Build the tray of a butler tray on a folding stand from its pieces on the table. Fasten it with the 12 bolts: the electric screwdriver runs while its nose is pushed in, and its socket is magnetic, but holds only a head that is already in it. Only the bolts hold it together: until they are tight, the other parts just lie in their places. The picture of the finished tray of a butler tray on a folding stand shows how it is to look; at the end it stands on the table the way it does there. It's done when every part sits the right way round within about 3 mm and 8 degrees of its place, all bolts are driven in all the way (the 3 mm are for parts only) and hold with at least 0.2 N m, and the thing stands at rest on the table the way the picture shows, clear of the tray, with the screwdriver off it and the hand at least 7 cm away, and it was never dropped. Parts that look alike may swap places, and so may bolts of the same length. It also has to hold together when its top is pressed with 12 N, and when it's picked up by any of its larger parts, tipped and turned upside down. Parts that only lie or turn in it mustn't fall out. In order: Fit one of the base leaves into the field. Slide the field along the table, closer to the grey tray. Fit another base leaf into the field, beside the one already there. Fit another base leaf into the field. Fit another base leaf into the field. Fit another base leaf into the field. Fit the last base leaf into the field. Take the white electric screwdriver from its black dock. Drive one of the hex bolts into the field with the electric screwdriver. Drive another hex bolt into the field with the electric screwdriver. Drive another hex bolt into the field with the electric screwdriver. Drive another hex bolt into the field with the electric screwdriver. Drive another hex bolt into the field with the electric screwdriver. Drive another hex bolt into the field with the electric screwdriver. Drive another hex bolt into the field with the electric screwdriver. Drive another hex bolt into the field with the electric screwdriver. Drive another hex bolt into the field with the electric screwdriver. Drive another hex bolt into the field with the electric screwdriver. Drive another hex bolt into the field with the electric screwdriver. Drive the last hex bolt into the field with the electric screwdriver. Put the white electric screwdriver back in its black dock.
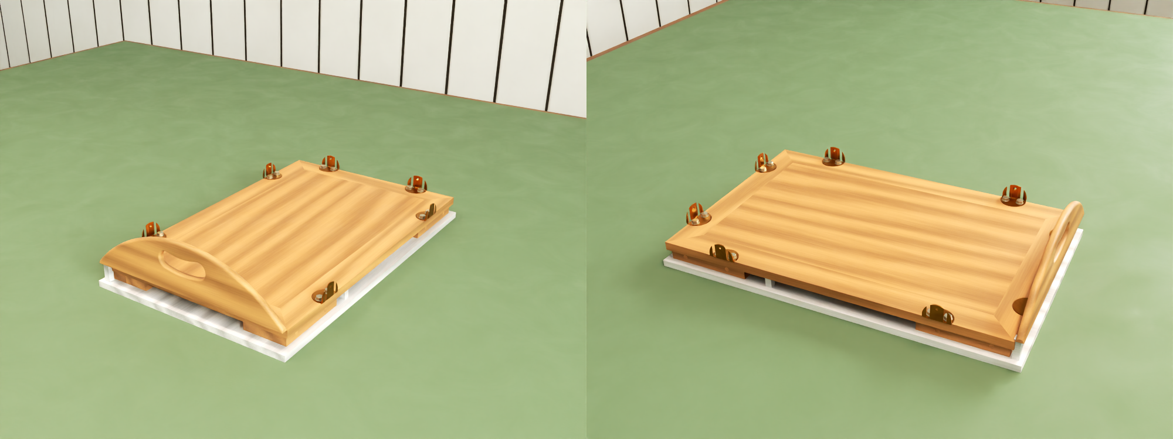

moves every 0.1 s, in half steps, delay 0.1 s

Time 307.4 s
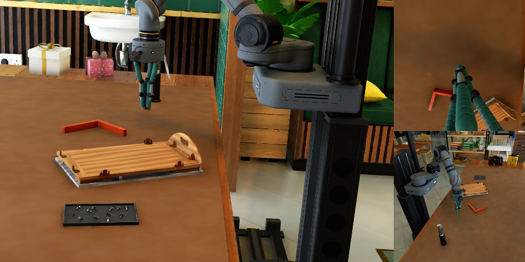C516 R466616718500600501595500532005e501501696

R459478401499512499500
R462478401500512500500
R465476401500512500500
R463480403499512501500
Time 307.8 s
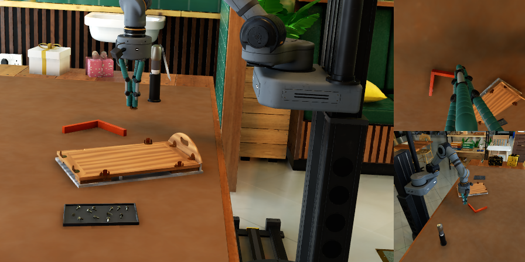C516 R457611697500600501597499523005e500499682

R460490405499512501500
R462496407499512501500
R465500407499512501500
R465506404500512500500e482528449
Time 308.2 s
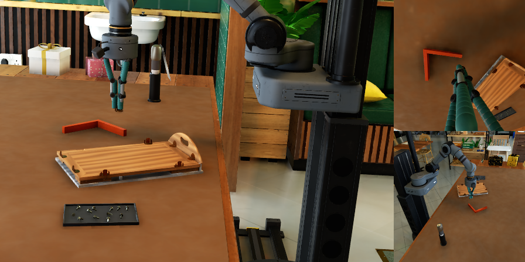C516 R449608676500600501599500513005e497501670

R460512403500512500500
R459512401499512501500
R460510403499512501500
R465506404499512501500
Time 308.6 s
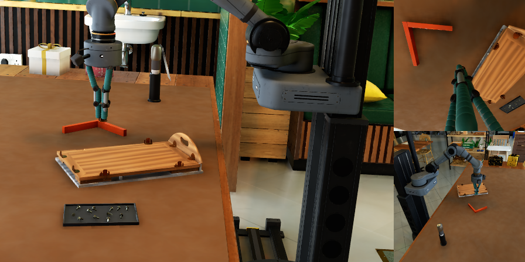C516 R440610655501600501600499504005e493507659

R466502408499512501500
R470500418499510501500
R475500433497508503500
R480500453
